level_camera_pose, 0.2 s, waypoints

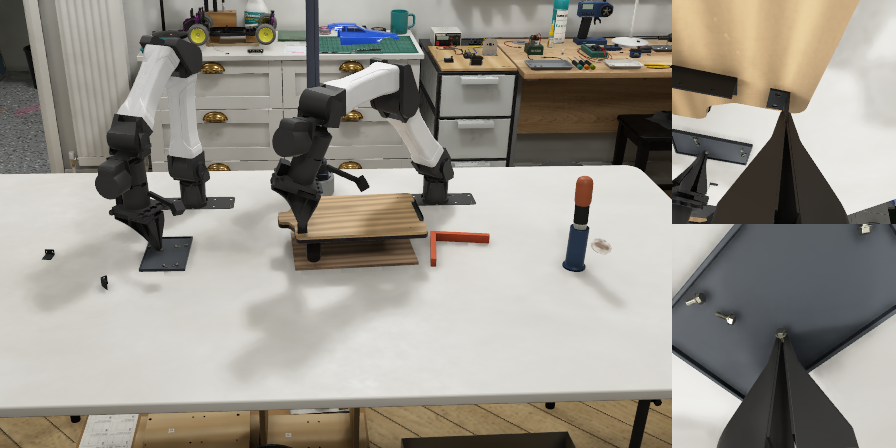R -385 820 1549, 4 100 -1, -49 1 -87, 2. L -63 725 1474, -38 93 -4, 12 0 -99, 1. Camera 835, 0 44 90, 100 0 0
R404705637504600499451501413002 L484681618462593496512500401001

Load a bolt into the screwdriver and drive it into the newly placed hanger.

R404705637503600499451501413000 L484681618462592495512500401000
